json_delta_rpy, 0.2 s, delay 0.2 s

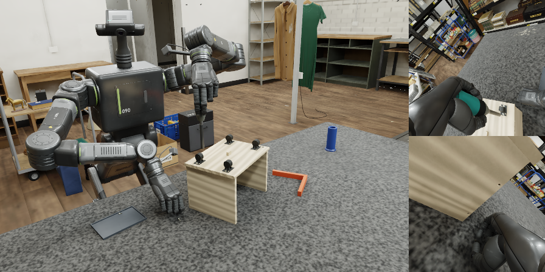R 520 -83 -4, 0 0 -100, 99 14 0, 2, tips 17 35 106, 19 59 108, 6 44 74, -10 40 66, -22 39 60. L 559 22 339, 0 2 -100, -87 50 1, 28, tips 15 -20 124, 23 -63 125, 6 -63 125, -10 -43 57, -22 -42 51. Base. Camera 1324 -484 600, -78 52 -35, 57 82 -4

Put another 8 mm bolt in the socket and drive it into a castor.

{"right": {"position": {"x": 0.0, "y": 0.0, "z": -0.5}, "grip": 0.00, "thumb": {"thumb_x": 0.0, "thumb_y": 3.9, "thumb_z": 0.0}, "index": {"index_x": 0.0, "index_y": -4.1, "index_z": -0.1}}, "left": {"grip": 0.13}}
